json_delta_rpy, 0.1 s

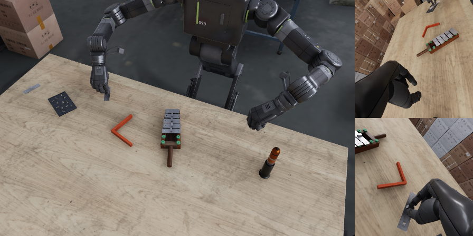R 466 -360 135, 0 0 -100, 88 47 0, 0, tips 15 34 125, 16 52 126, 6 44 66, -10 41 59, -21 41 54. L 473 332 248, 0 0 -100, -50 86 0, 6, tips 15 -31 124, 16 -63 126, 7 -43 74, -10 -41 66, -22 -39 59. Base. Camera 1194 317 1083, -58 -25 -77, -40 92 1

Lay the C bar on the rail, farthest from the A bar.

{"right": {"position": {"x": 2.5, "y": 17.0, "z": 6.2}, "rotation": {"roll": 0.4, "pitch": 0.1, "yaw": 4.0}}}
